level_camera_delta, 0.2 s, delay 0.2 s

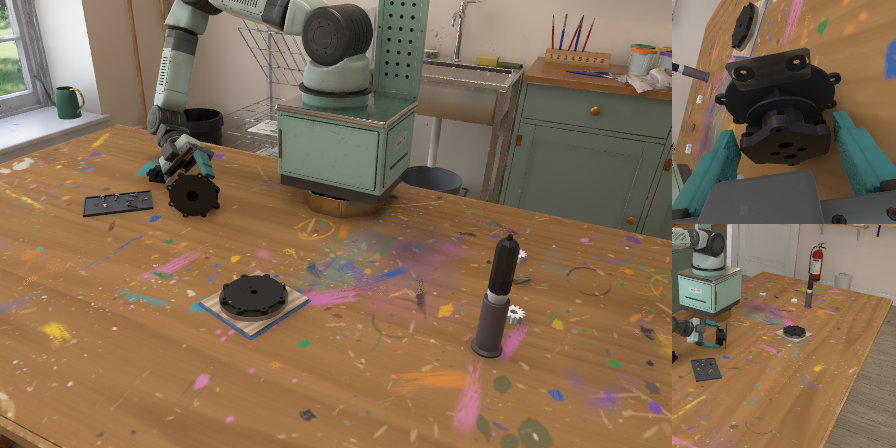R -302 488 1082, 46 40 -79, -70 71 -5, 82. Camera 545, 2 47 88, 100 -3 0

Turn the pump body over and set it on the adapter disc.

R502502497500500500460
